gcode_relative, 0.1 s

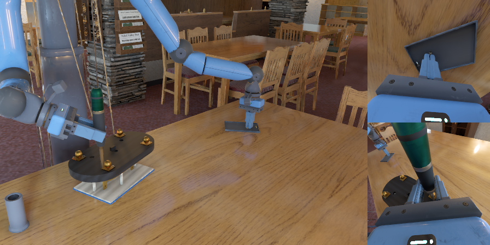R 527 -106 209, 39 83 -41, 90 -43 -1, 30. L 378 633 15, 2 0 -100, -94 -33 -1, 2. Base. Camera 1291 -403 573, -74 55 -38, 58 81 3

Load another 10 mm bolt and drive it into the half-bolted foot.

T1 G91 G1 X0.0 Y0.0 Z0.0 A0.0 B0.0 C0.0 S0.0
T2 G91 G1 X0.0 Y0.0 Z0.0 A0.0 B0.0 C0.0 S0.1
